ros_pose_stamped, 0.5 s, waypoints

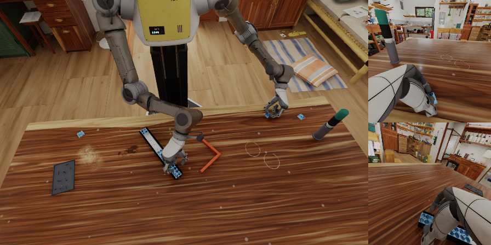R 669 -11 73, 27 15 -95, 49 -87 0, 23, tips 15 23 122, 17 78 124, 7 47 80, -11 43 71. L 396 512 12, 21 -53 -82, -92 -39 3, 2, tips 18 -37 122, 18 -65 124, 6 -47 79, -11 -44 71. Base. Camera 975 4 869, -56 4 -83, 10 99 -2
right_pose: {position: {x: 0.6690, y: -0.0112, z: 0.0733}, orientation: {x: -0.955, y: -0.252, z: -0.154, w: 0.040}}
right_gripper: {position: 0.0234}
right_thumb: {thumb_x: 0.0151, thumb_y: 0.0230, thumb_z: 0.1225}
right_index: {index_x: 0.0173, index_y: 0.0784, index_z: 0.1239}
right_middle: {middle_x: 0.0068, middle_y: 0.0469, middle_z: 0.0805}
right_ring: {ring_x: -0.0107, ring_y: 0.0434, ring_z: 0.0709}
left_pose: {position: {x: 0.3957, y: 0.5123, z: 0.0116}, orientation: {x: 0.798, y: -0.522, z: 0.244, w: 0.176}}
left_gripper: {position: 0.0022}
left_thumb: {thumb_x: 0.0175, thumb_y: -0.0374, thumb_z: 0.1221}
left_index: {index_x: 0.0184, index_y: -0.0648, index_z: 0.1243}
left_middle: {middle_x: 0.0065, middle_y: -0.0468, middle_z: 0.0793}
left_ring: {ring_x: -0.0106, ring_y: -0.0435, ring_z: 0.0709}
base: {forward: 0.0000, left: 0.0000, turn_left: 0.000}

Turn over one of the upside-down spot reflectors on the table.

right_pose: {position: {x: 0.6694, y: -0.0116, z: 0.0733}, orientation: {x: -0.954, y: -0.253, z: -0.158, w: 0.038}}
right_gripper: {position: 0.0227}
right_thumb: {thumb_x: 0.0147, thumb_y: 0.0237, thumb_z: 0.1225}
right_index: {index_x: 0.0174, index_y: 0.0785, index_z: 0.1239}
right_middle: {middle_x: 0.0069, middle_y: 0.0469, middle_z: 0.0806}
right_ring: {ring_x: -0.0108, ring_y: 0.0433, ring_z: 0.0705}
left_pose: {position: {x: 0.3957, y: 0.5123, z: 0.0076}, orientation: {x: 0.799, y: -0.522, z: 0.243, w: 0.176}}
left_thumb: {thumb_x: 0.0178, thumb_y: -0.0388, thumb_z: 0.1221}
left_index: {index_x: 0.0188, index_y: -0.0620, index_z: 0.1237}
left_middle: {middle_x: 0.0063, middle_y: -0.0473, middle_z: 0.0799}
left_ring: {ring_x: -0.0106, ring_y: -0.0437, ring_z: 0.0714}
base: {forward: 0.0005, left: 0.0002, turn_left: 0.000}
